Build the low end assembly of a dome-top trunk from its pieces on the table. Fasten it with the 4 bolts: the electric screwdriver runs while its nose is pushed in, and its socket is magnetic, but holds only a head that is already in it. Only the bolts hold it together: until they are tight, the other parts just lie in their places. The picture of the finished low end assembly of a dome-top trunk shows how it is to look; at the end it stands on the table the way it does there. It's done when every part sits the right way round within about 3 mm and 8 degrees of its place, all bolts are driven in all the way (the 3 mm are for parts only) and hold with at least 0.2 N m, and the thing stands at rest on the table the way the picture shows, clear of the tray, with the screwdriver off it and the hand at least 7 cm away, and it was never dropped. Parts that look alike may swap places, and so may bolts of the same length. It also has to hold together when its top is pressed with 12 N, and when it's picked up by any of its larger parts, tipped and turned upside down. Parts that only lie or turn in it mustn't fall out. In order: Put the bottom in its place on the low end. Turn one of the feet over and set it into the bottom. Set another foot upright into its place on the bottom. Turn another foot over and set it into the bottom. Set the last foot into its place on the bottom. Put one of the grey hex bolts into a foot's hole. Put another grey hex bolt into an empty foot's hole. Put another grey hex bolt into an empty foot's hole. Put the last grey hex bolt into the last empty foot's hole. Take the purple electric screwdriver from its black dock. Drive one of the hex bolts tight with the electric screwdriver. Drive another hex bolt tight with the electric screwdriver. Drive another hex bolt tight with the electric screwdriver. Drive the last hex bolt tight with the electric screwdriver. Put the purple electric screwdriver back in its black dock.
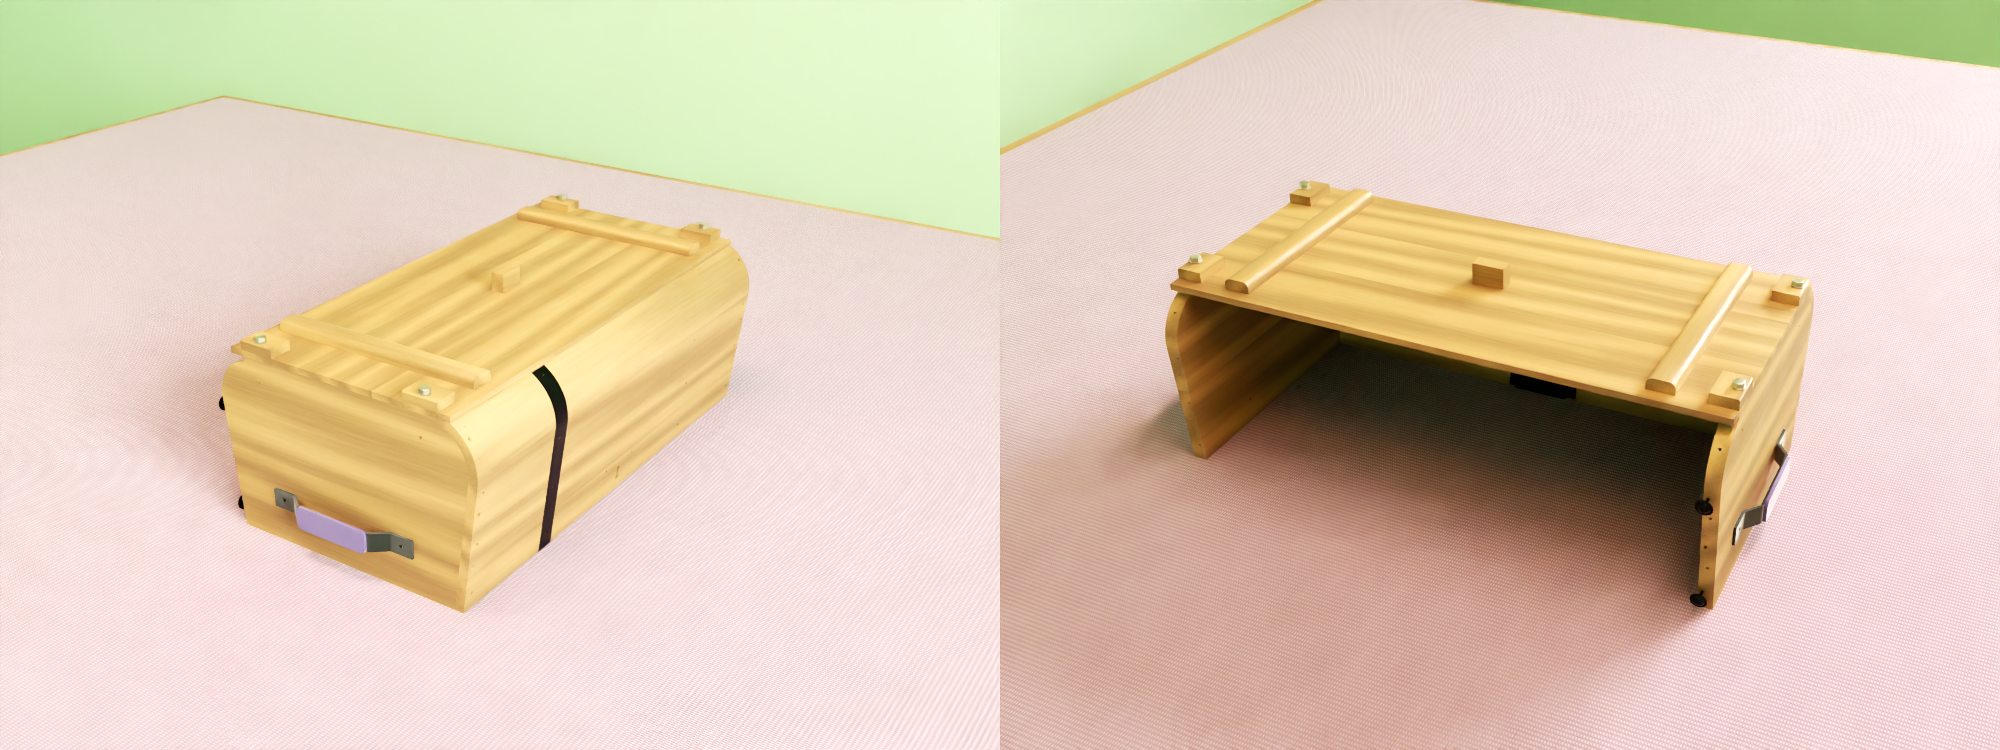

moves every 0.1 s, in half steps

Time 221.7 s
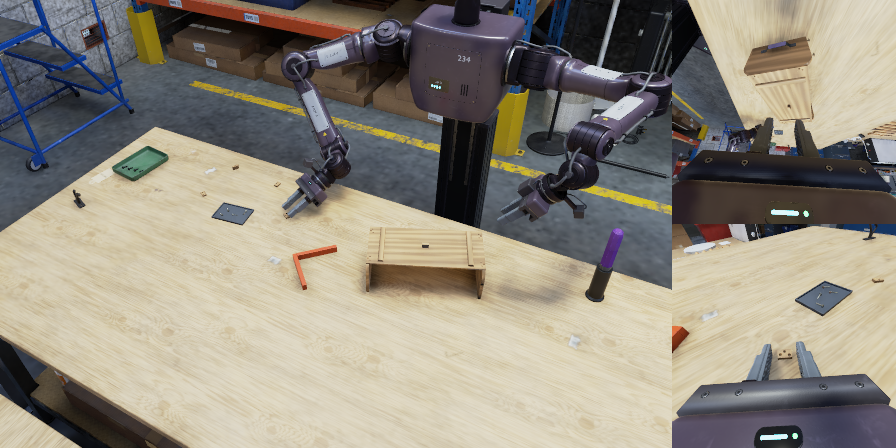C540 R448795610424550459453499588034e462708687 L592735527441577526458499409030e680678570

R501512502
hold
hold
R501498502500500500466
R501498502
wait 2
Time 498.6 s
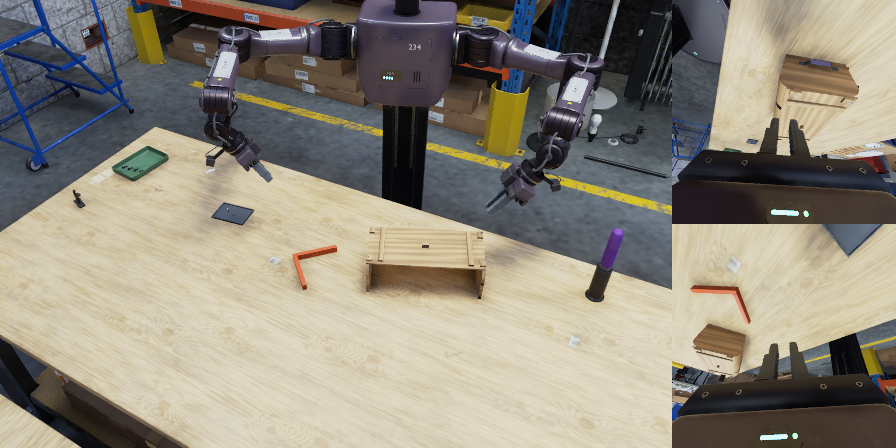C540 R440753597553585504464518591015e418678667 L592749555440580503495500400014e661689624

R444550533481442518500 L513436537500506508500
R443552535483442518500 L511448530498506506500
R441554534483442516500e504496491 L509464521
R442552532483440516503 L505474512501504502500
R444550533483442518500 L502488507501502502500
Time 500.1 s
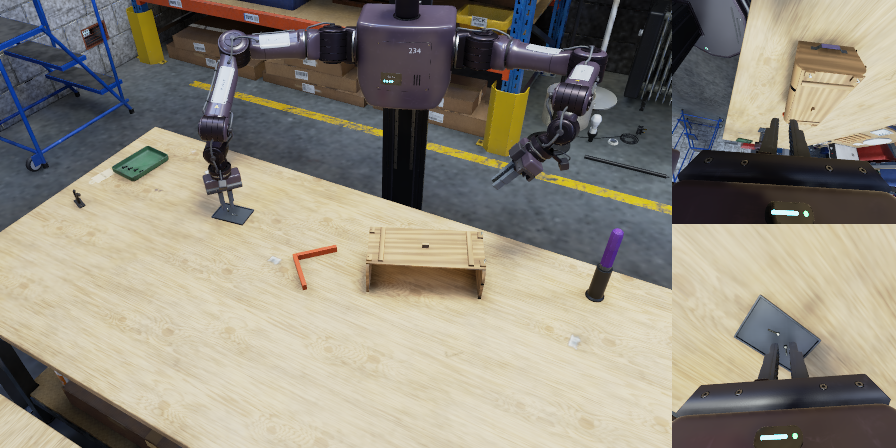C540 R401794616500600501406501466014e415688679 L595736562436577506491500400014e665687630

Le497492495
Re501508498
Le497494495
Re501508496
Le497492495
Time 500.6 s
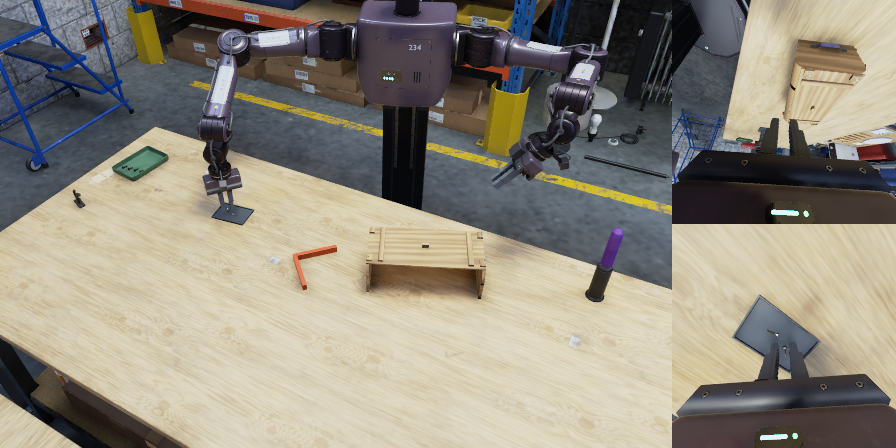C540 R401794616500600500406500465014e415688679 L594736562436577505491499400014e665687629

Re501508496
Le497494495
Re501508498
Le497496497
hold
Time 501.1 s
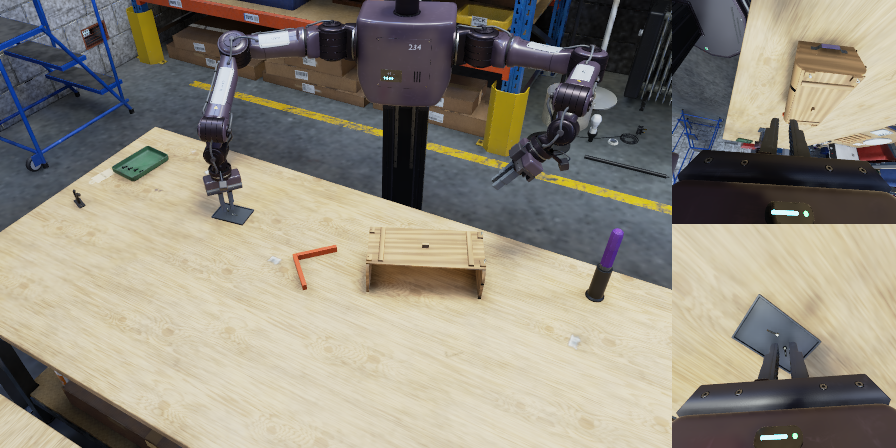C540 R401795616500600501406500466014e415689680 L594737562436577506491500400014e665687629

hold
hold
hold
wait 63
R502500501
R502504501500498500500
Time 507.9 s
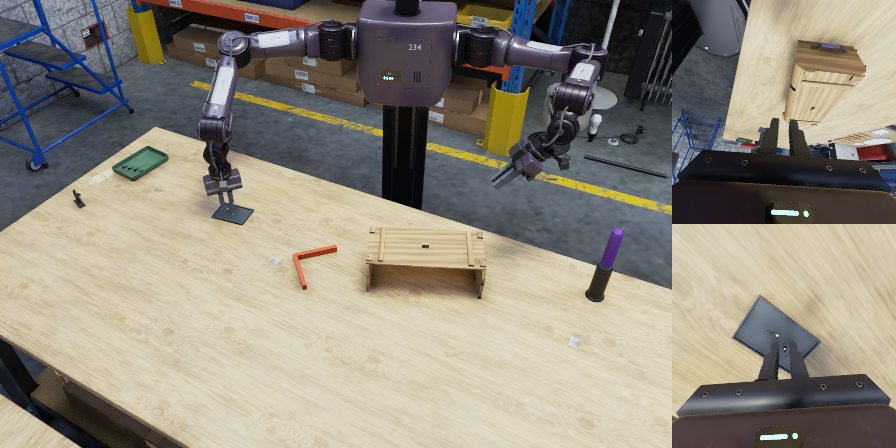C540 R401795616500600500406500466014e415689680 L594736562436577506491499400014e665686630

R502508501500496500500
R502510501
R502508501
R502504501
hold
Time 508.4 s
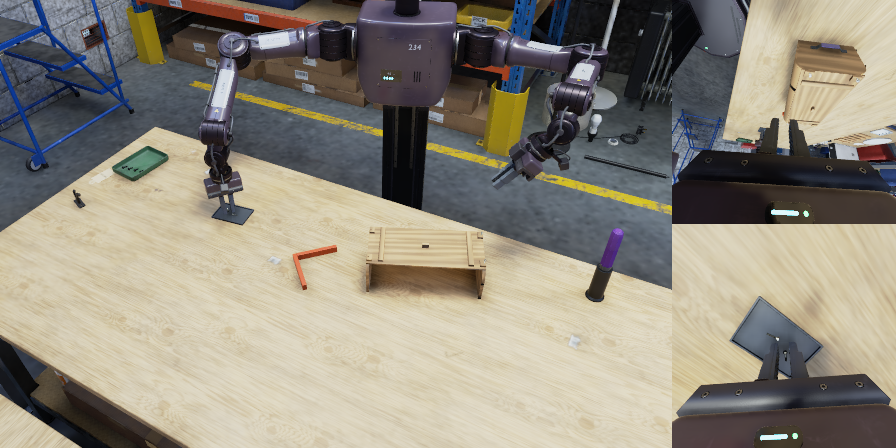C540 R401797615500600500407500464014e415689678 L594736562436577506491499400014e665686630

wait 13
R499500502
R499506502
R501510502500500500486
hold
hold
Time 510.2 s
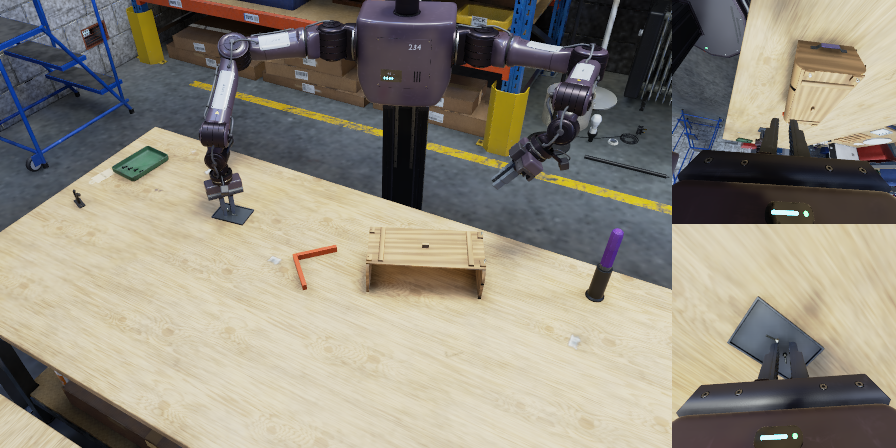C540 R401799615500600500407500464012e415689678 L594736562436577506491499400014e665686630

hold
hold
hold
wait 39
R499492502
R501482502
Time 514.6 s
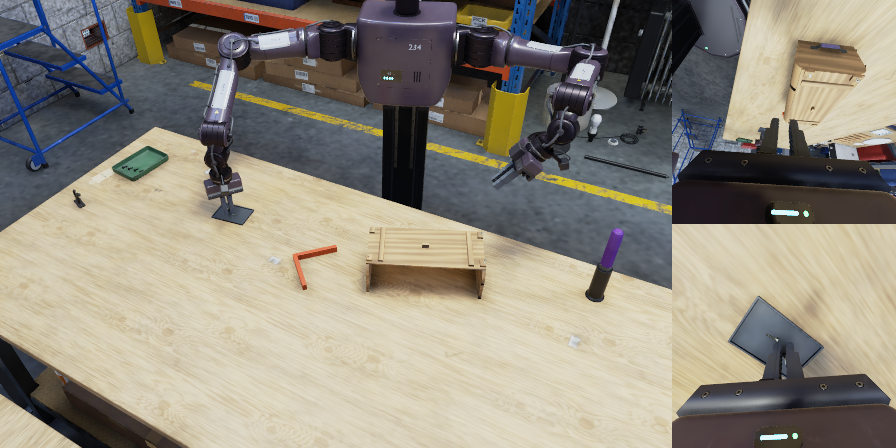C540 R401798616500600500407500464006e415689678 L594736562436577506491499400014e665686630

R516470494495498497500
R533462484490496491500
R554460477483492485500
R573462465478488480500
R585466458477488477500
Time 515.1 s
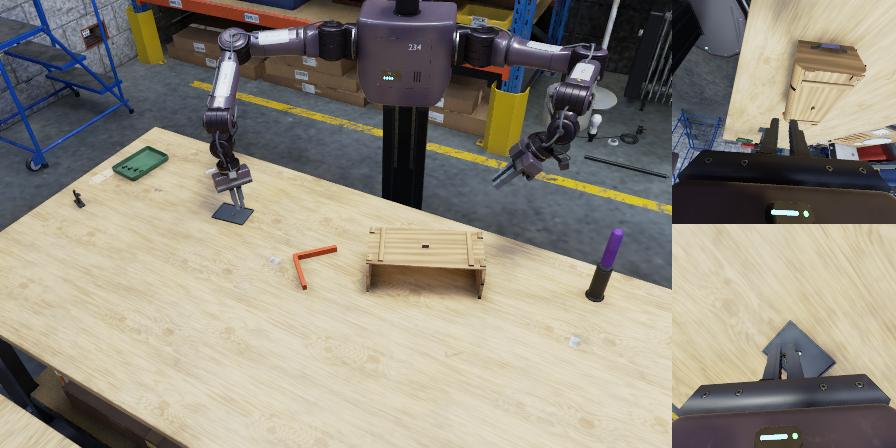C540 R415788609513598487410506457006e414689685 L594736562436577506491499400014e665686630

R591470453475488477500
R593472454475488477500
R593472452475488477500
R593468452473488476500
R593468454473488476500
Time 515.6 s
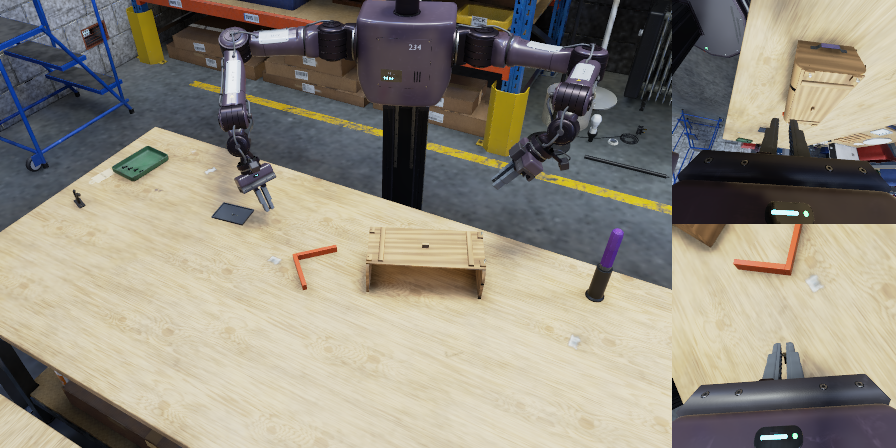C540 R441780595536587467418513444006e414689688 L594736562436577506491499400014e665686629

R592468456475488477500
R594468458475488477500
R594470456473488476500
R595472454473488476500e500500467
R593472454475488477500
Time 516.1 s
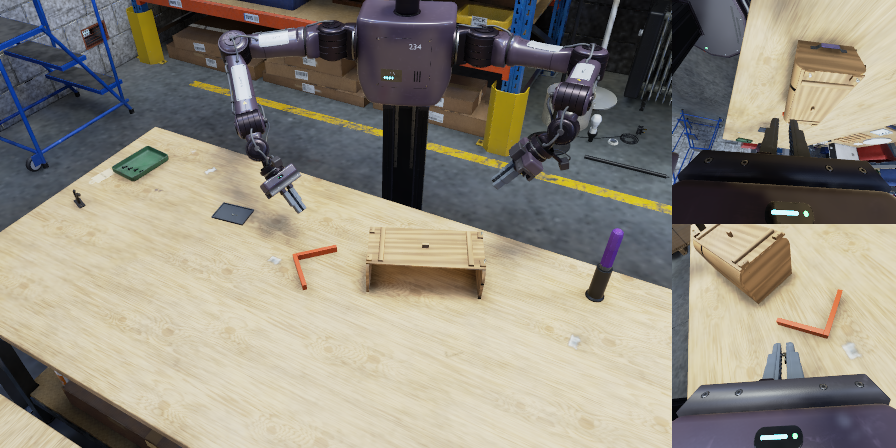C540 R467772582558568454428515432006e414690684 L595736562436577506491499400014e665686630

R593470454475488479500
R592472456475488479500
R590470455473488476500
R590474455473490476500
R592476458475490477500e520526431
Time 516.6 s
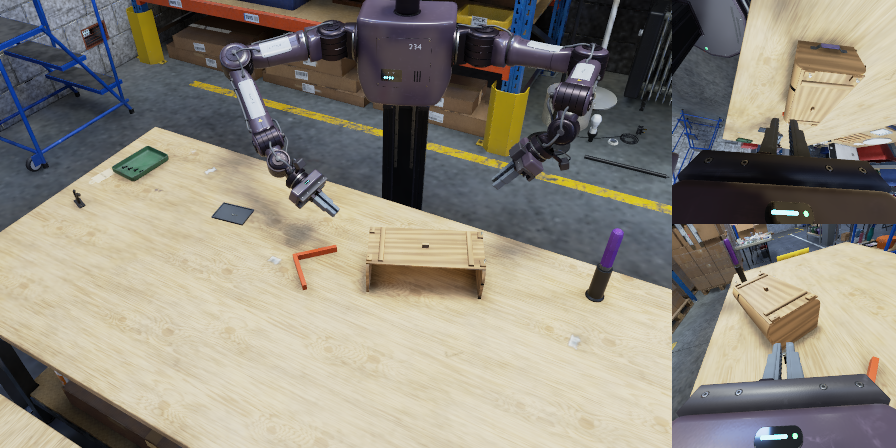C540 R492764569575542448440511421006e417694670 L595736562436577506491499400014e665686630

R594476458475488477500
R590474457475488479500
R581484465478490480500
R570494471482492483500
R544504481487496488500
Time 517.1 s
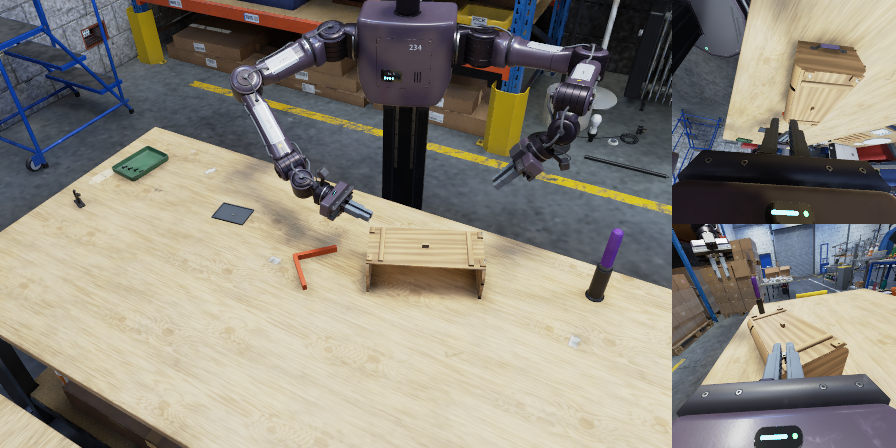C540 R513760559585518451449505414006e425704653 L595736562436577506491499400014e665686630

R518514494493498494500
R504514501
R499506502498500499500
R498500501
hold
hold
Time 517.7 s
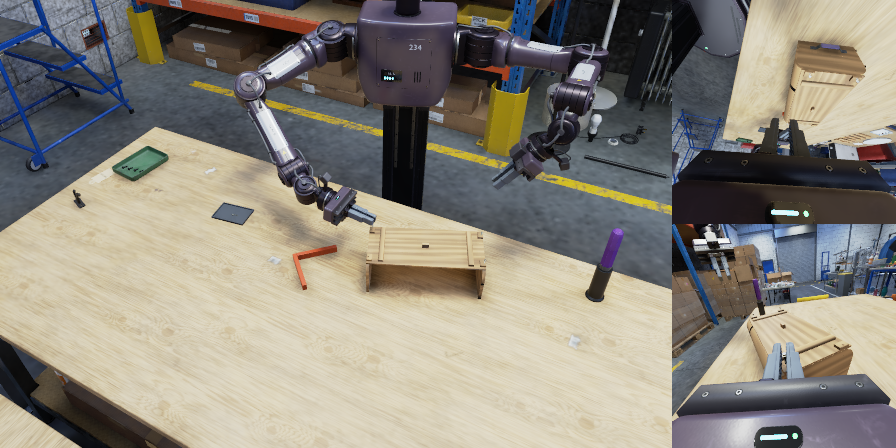C540 R516762558586514451450503413006e427708651 L595736562436577506491499400014e665686630

hold
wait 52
R496500499499500502500
R495500497
R494502498
R496502501
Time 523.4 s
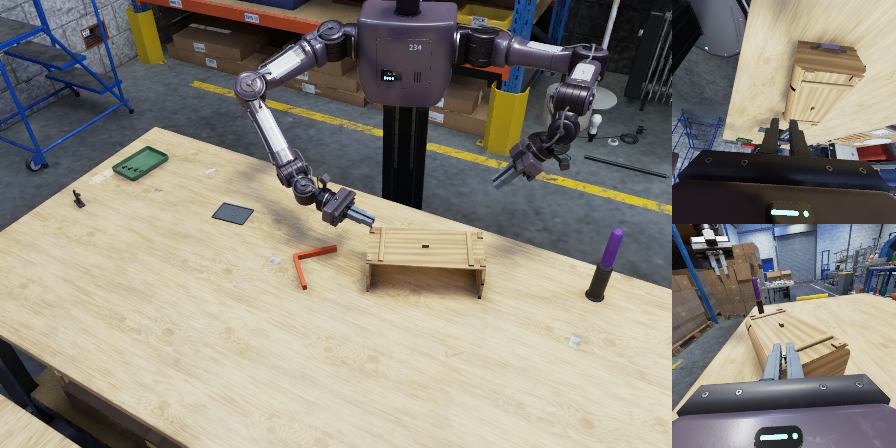C540 R515763557586515451450503413006e427708651 L595736562436577506491499400014e665686630

hold
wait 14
R498500501502500501500
R495502503
R495504503
R497506503
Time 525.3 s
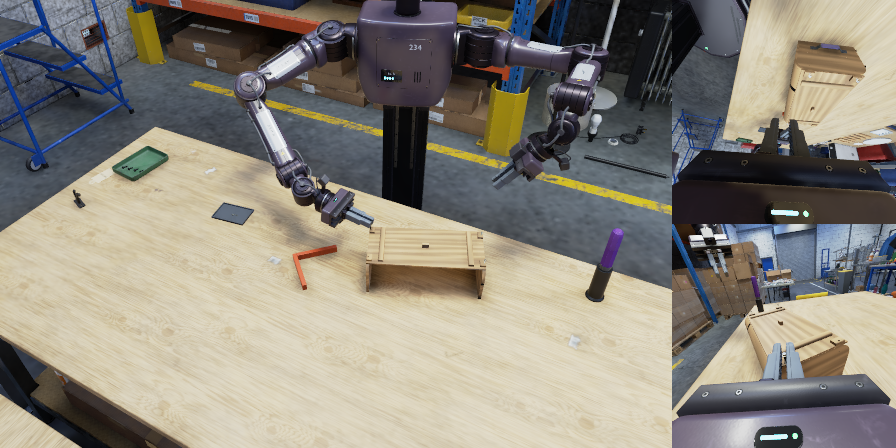C540 R514764557586515451450503413006e427708651 L595736562436577506491499400014e665686630

R499506504
R499508504
R499498502500500500500
hold
hold
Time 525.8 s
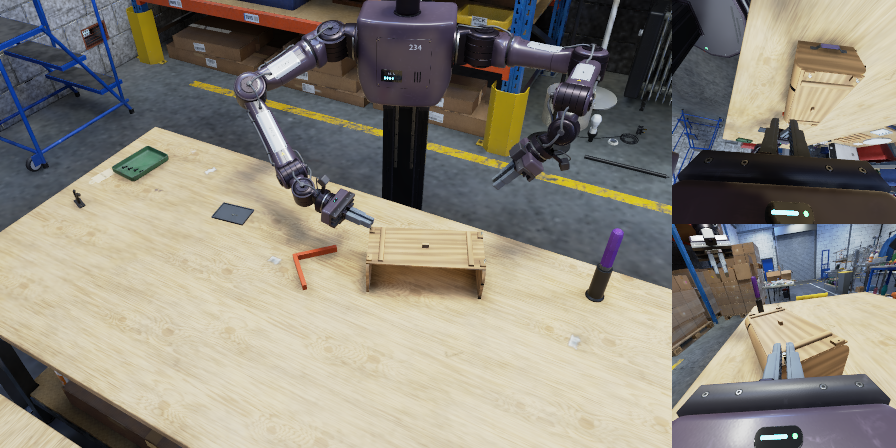C540 R514764557586515451450503413006e427708651 L595736562436577506491499400014e665686630

hold
hold
hold
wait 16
R501500504
hold
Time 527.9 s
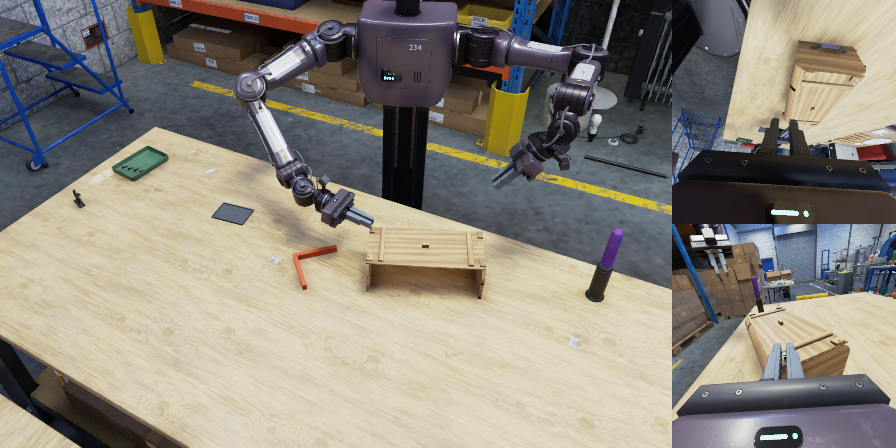C540 R514764557586515451450503413006e427708651 L595736562436577506491499400014e665686630

R501502504
R499500502
hold
R499498502
R501498502
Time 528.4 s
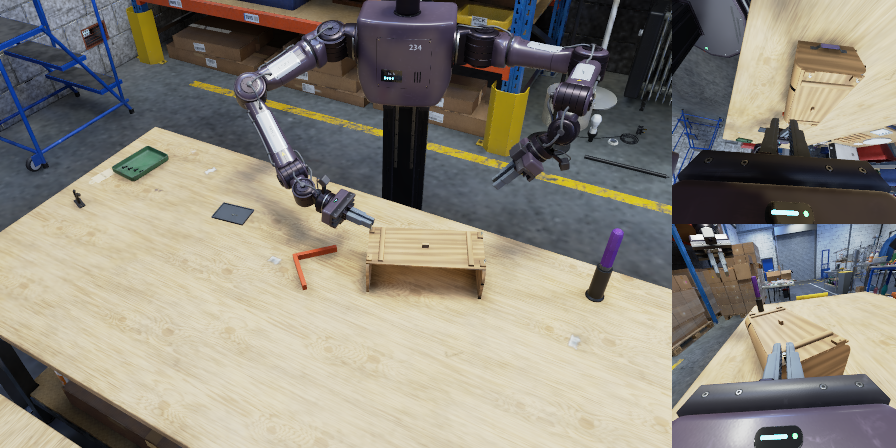C540 R515764557586515451450503413006e427709651 L595736562436577506491499400014e665686630

hold
hold
R499500502
hold
hold
R499500502
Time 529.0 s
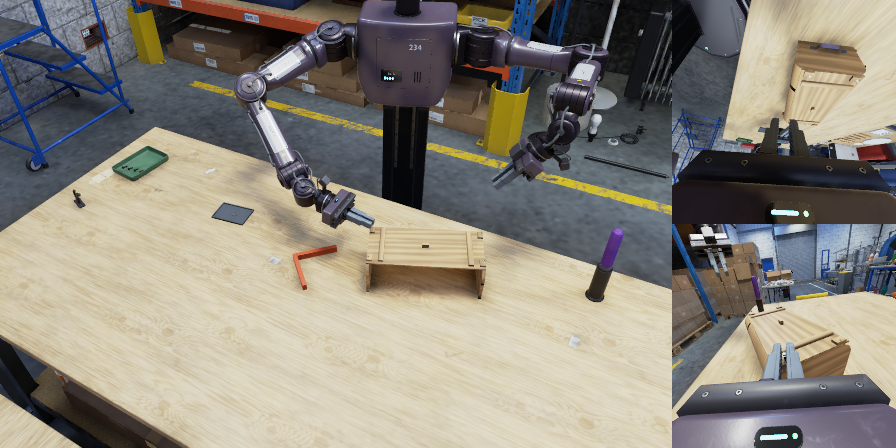C540 R515765557586515451450503413006e427709650 L595736562436577506491499400014e665686630

R499502502
R499504502
R499506502
R499504502
hold
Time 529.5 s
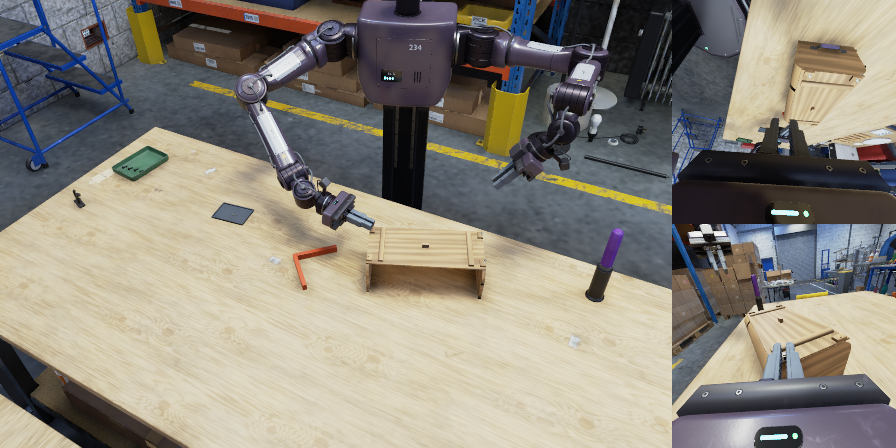C540 R515766557586515451450503413006e428710650 L595736562436577506491499400014e665686630

hold
hold
hold
hold
hold
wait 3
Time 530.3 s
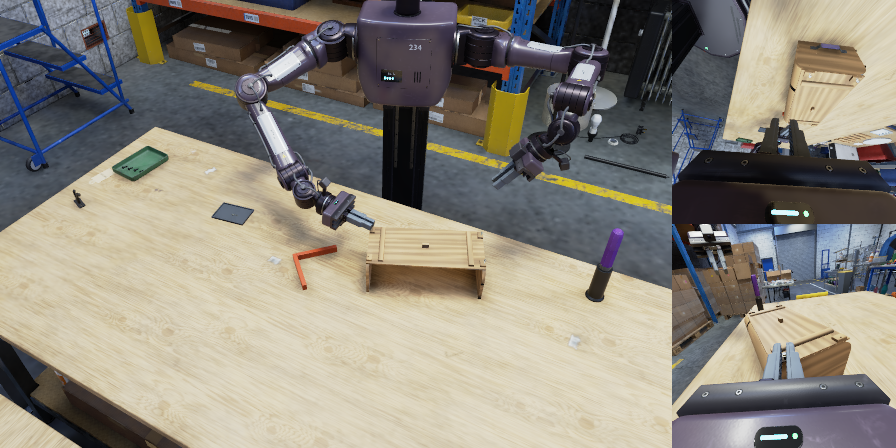C540 R515766557586515451450503413006e428710650 L595736562436577506491499400014e665686630

hold
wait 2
R499500504
hold
R499498502500500500514
R499498502500500500508
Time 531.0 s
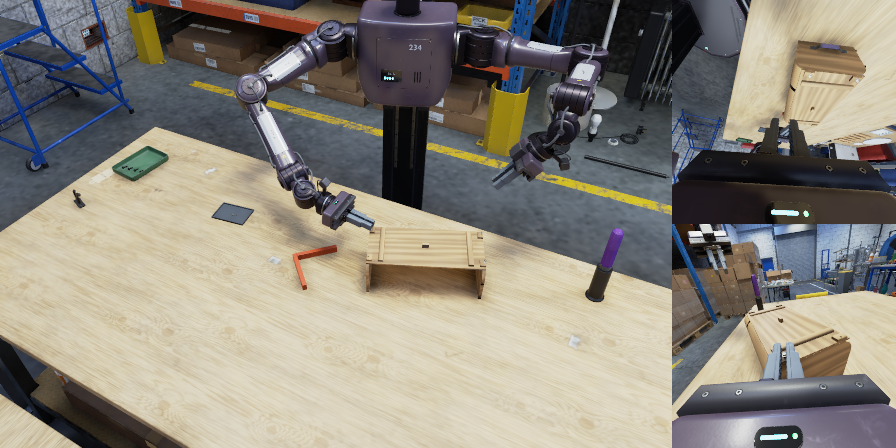C540 R515766557586515451450503413006e428710650 L595736562436577506491499400014e665686630

hold
hold
hold
hold
hold
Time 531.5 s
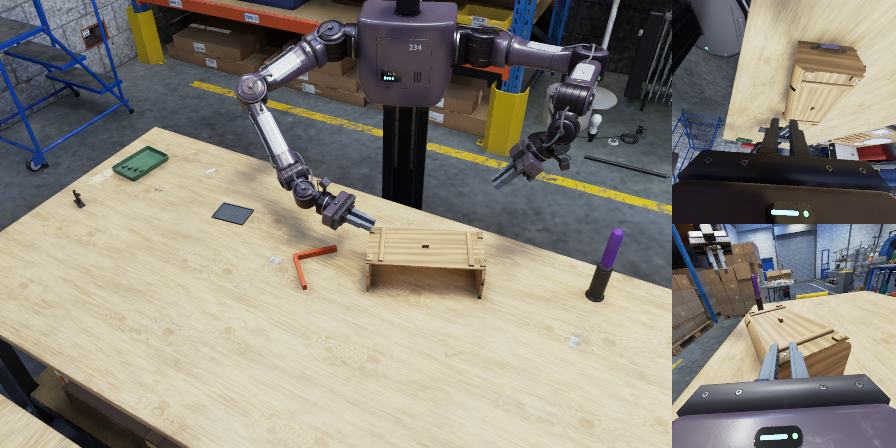C540 R515766557586515451450503413014e428710650 L595736562436577506491499400014e665686630

hold
hold
hold
hold
hold
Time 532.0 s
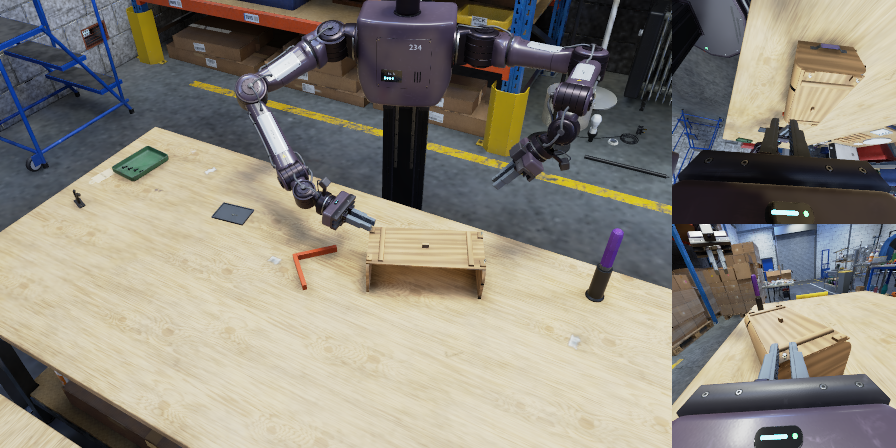C540 R515766557586515451450503413014e428710650 L595736562436577506491499400014e665686630

hold
hold
hold
hold
hold
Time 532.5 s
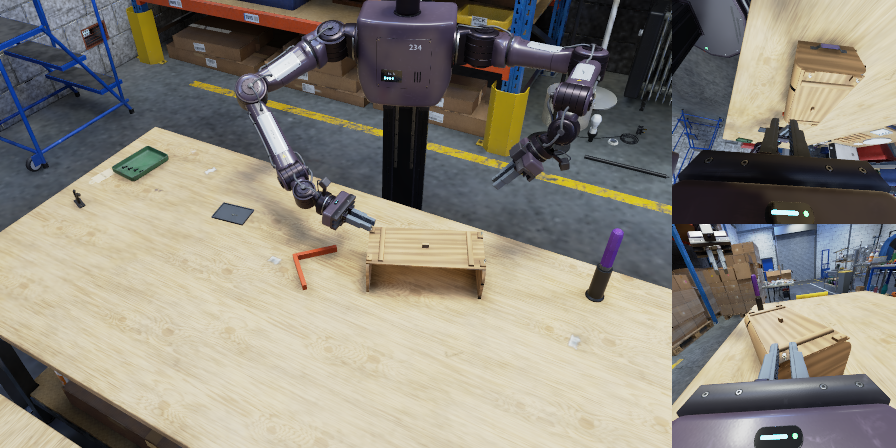C540 R515766557586515451450503413014e428710650 L595736562436577506491499400014e665686630

hold
hold
hold
hold
hold
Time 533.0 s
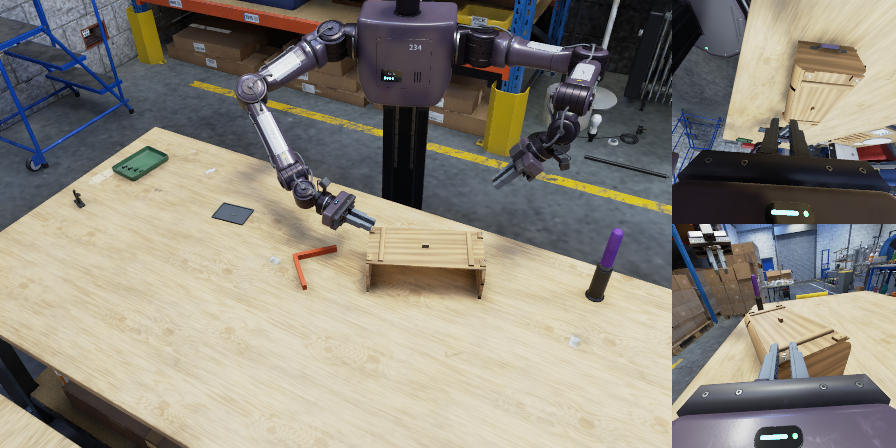C540 R515766557586515451450503413014e428710650 L595736562436577506491499400014e665686630

hold
hold
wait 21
R499496502
R497486503
R493474504502502501500
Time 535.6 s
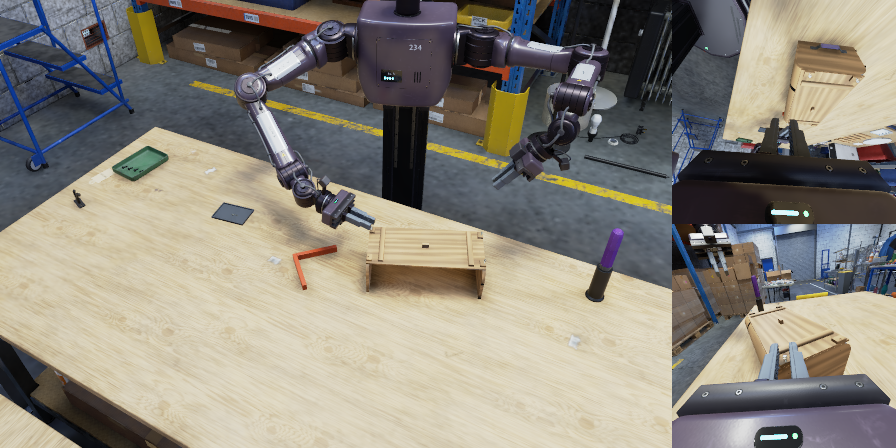C540 R514764558586515451450503414014e427709651 L595736562436577506491499400014e665686630

R482466506509510498500
R466468512516518494500
R440484524527530491500
R421502533534540488500
R414510537536544489500
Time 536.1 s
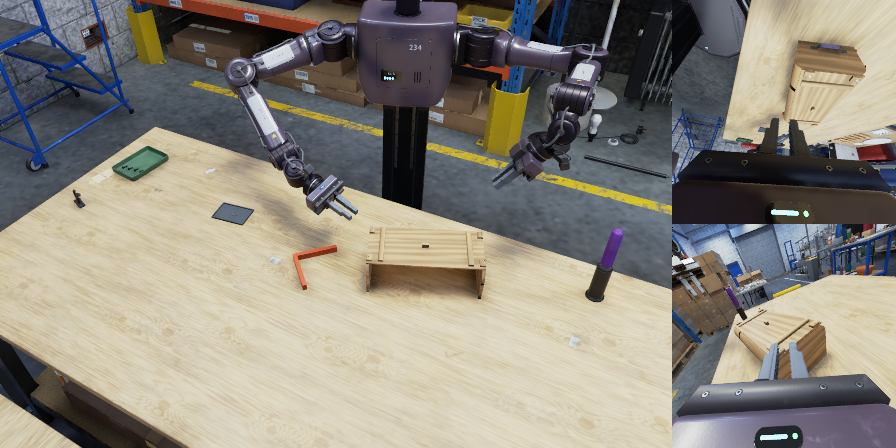C540 R500760563571523434430526434014e420703664 L595736562436577506491499400014e665686630

R414514537538546489500
R414518535538546487500
R415520534537544487500
R414524535536544489500
R416526538538544489500
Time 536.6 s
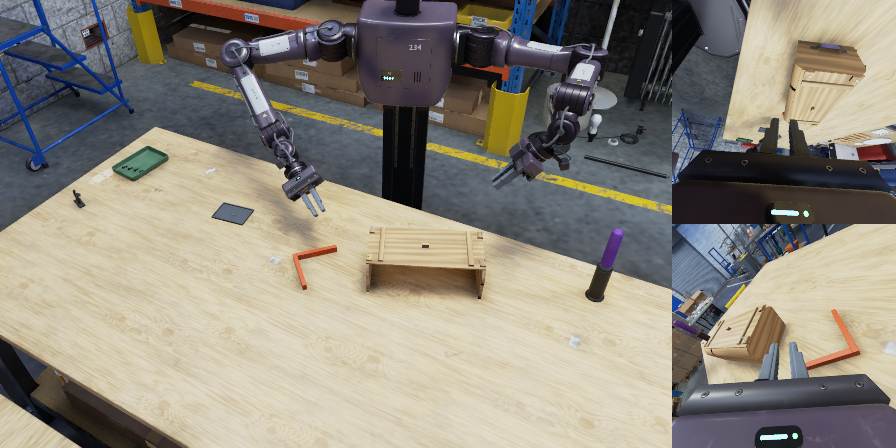C540 R475766573543544421416551483014e415697684 L595736562436577506491499400014e665686630

R415526540538544489500
R413526539536544489500
R413528541537544487500
R413528541538544487500
R414526544538546489500
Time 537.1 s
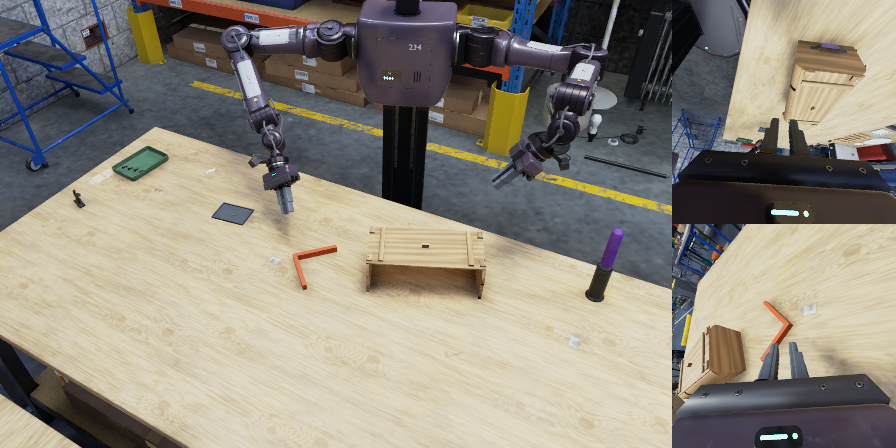C540 R451774584517568429427557538014e415691696 L595736562436577506491499400014e665686629

R418524545538546489500
R418522545538544487500
R416524546538544487500
R416528546538544489500
R418528545538544489500
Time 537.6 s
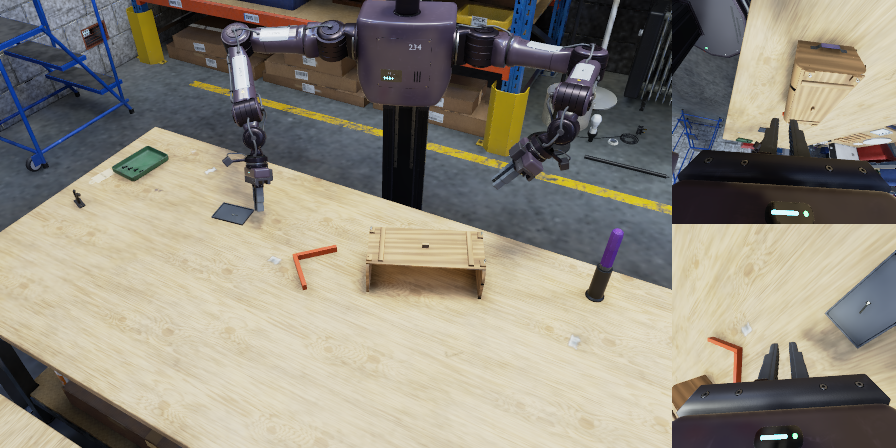C540 R430781595501587451455544578014e415690697 L595736562436577506491499400014e665686629

R419526547538546487500
R421526548538546487500
R423526548538544487500e497506448
R430528548538542489500
R442528539534536490500
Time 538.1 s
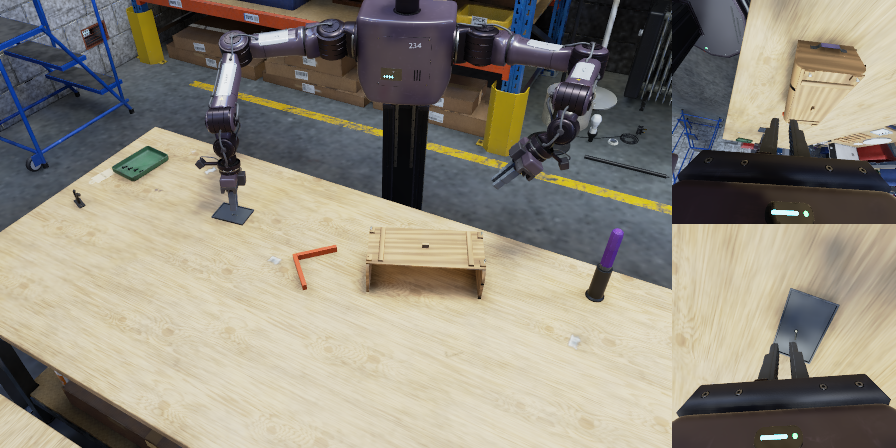C540 R407789609499599489502511599014e414691687 L594736562436577506491499400014e665685630

R459530531527528493500
R479526517516518496500
R493522511506508500500
R500512506502502501500
hold
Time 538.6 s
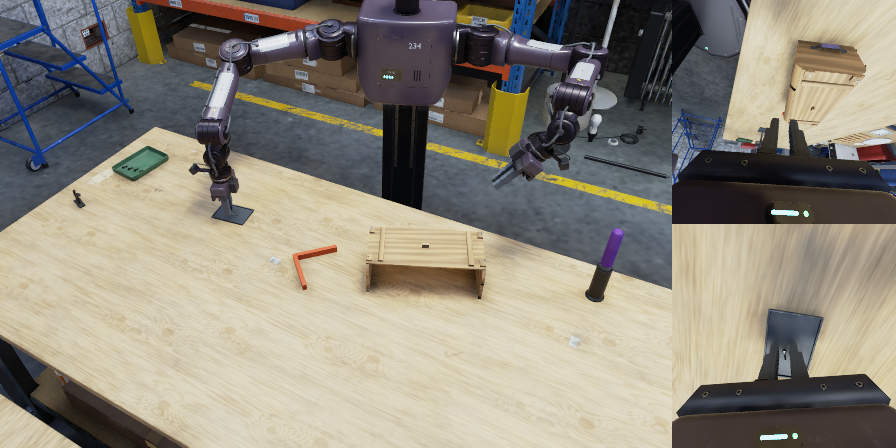C540 R403795613501600499514500599014e415695679 L594736562436577506491499400014e665686630

hold
R500498500
hold
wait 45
R503504503
R503512503500498500500
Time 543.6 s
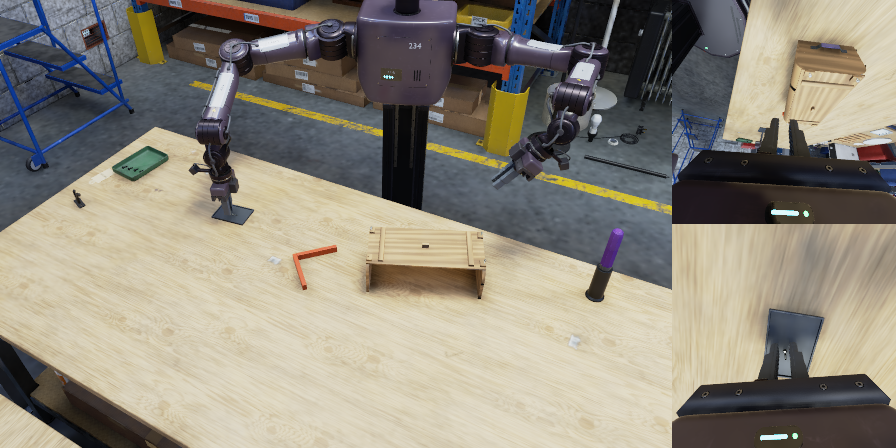C540 R403795613501600499514501599014e415695679 L594736562436577506491499400014e665685630

R503512503
hold
hold
hold
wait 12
R502504501
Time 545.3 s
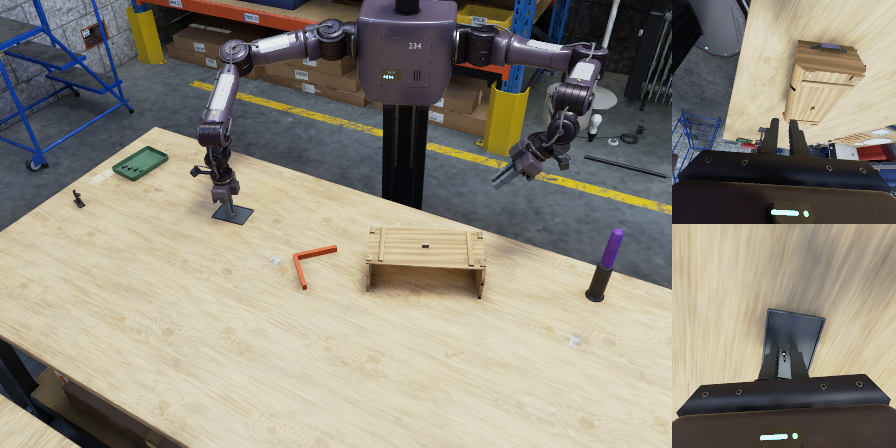C540 R403797613501600499513500599014e415695679 L594736562436577506491499400014e665685630

R502508501502500501486
hold
R502500501
hold
hold
hold
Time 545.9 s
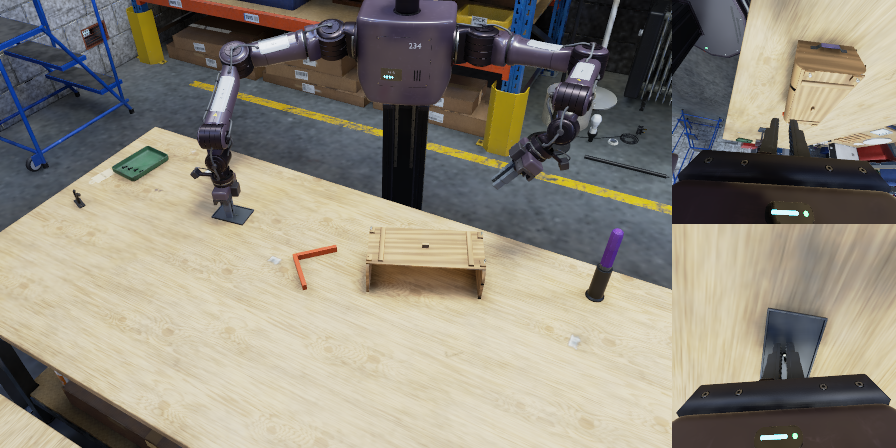C540 R403798613501600500513499599006e415696678 L594736562436577506491499400014e665685630

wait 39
R501496502
R501486502
R502476501498498501500
R513466491491488504500
R527460476482478506500
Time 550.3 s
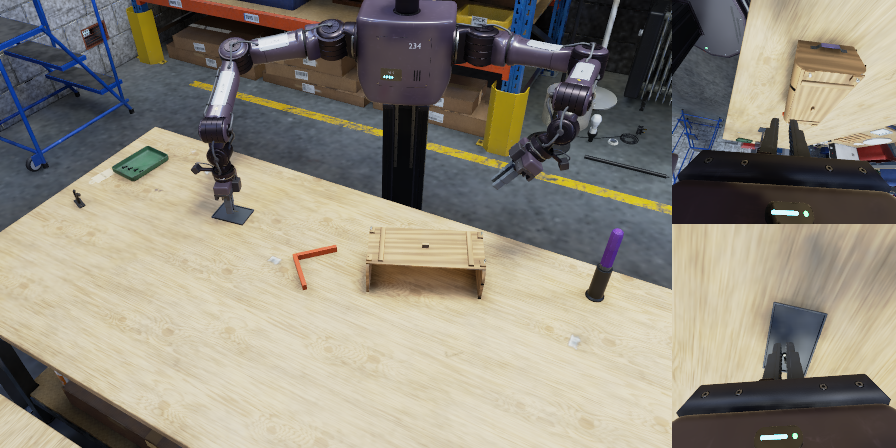C540 R405793611499600495506505600006e415694681 L594736562436577506491499400014e665685630

R547460456473468509500
R565464442466460512500
R574466437464456511500
R577466433462454511500
R579472434462454511500
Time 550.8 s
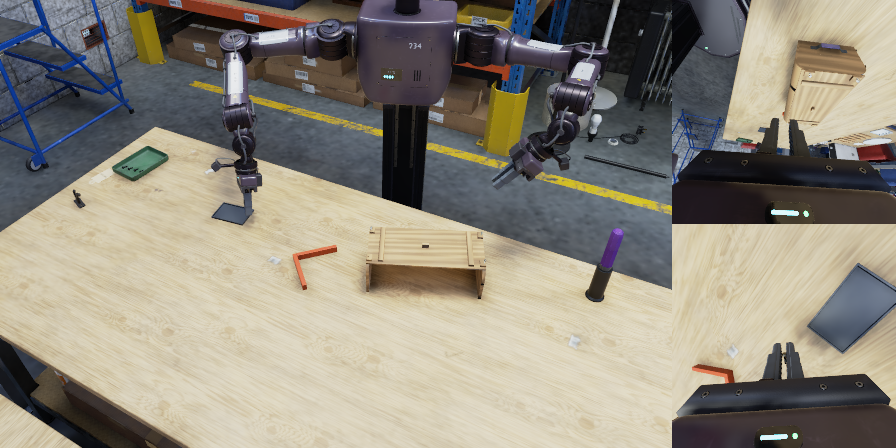C540 R421784596497594466470532590006e414691689 L595736562436577506491499400014e665685630

R581476436462456513500
R581472436460456512500
R578468438462454511500
R578472438462454511500
R580476438462454513500
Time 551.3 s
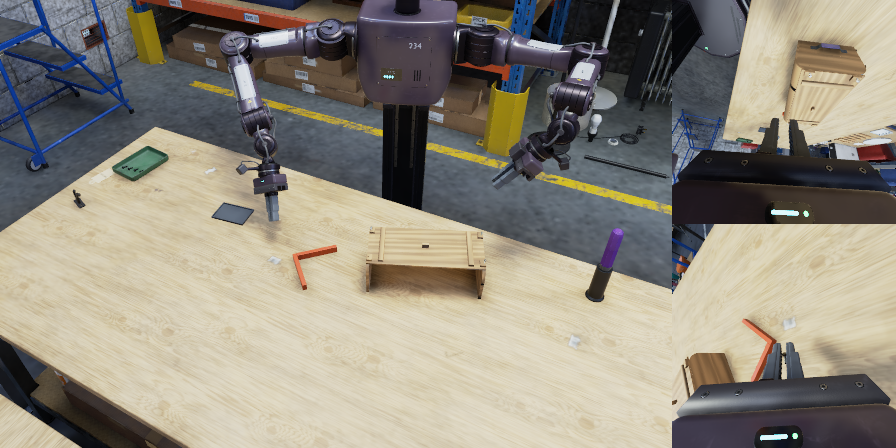C540 R446776576510574433430553548006e414693689 L595736562436577506491499400014e665685630

R580474438462454513500
R581472436462454511500e503518457
R581472436462456511500
R583470437462456513500
R585474444462454513500
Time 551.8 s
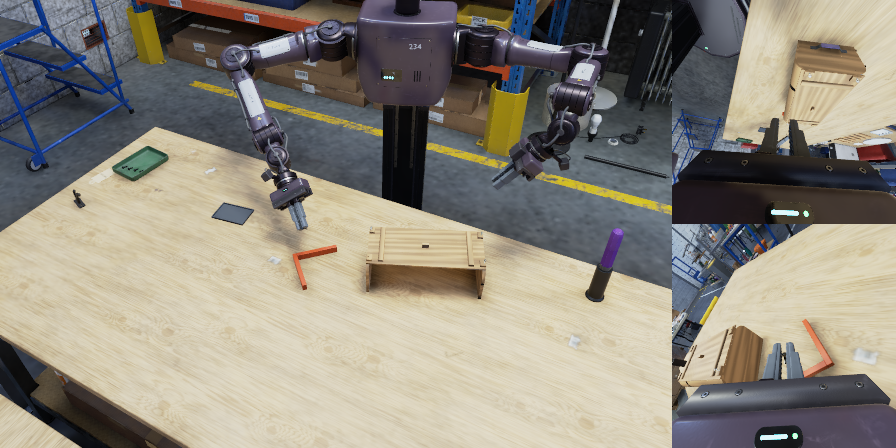C540 R466769559532552421415552500006e416698677 L595736562436577506491499400014e665686630

R584476448462454511500
R584476448462454511500
R584474448462454513500
R586472448462456513500
R588472447462456511500e545518415
